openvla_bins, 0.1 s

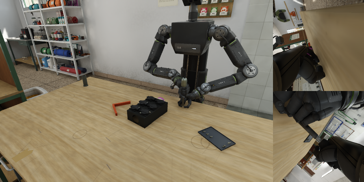R 278 31 991, -43 60 -67, 90 29 -32, 0, tips 30 53 86, 17 30 60, 5 26 63, -7 22 59, -18 23 58. L 311 112 1090, -46 79 -40, 82 21 -53, 6, tips 15 -27 89, 15 -52 91, 5 -38 53, -9 -36 47, -18 -35 43. Base. Camera 577, -5 -91 -42

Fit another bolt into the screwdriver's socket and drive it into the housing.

127 123 124 128 128 128 0 128 128 128 128 128 128 128 128 128 128 128 128 128 128 128 129 124 127 128 128 128 24 128 128 128 128 128 128 128 128 128 128 128 128 128 128 128 128 128 128
